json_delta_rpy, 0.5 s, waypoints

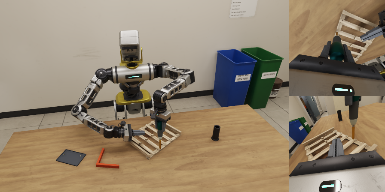R 445 5 89, 0 98 -18, 100 0 0, 2. L 520 98 172, 0 1 -100, -77 -64 0, 37. Base. Camera 1445 -112 931, -86 12 -50, 15 99 -4

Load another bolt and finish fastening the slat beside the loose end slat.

{"right": {"position": {"x": 0.4, "y": 0.0, "z": -0.3}, "grip": 0.00}, "left": {"position": {"x": -18.3, "y": -9.8, "z": -1.0}, "rotation": {"roll": 3.2, "pitch": -6.1, "yaw": -0.1}, "grip": 0.25}, "base": {"forward": -0.1, "left": 0.0, "turn_left": 0.0}}
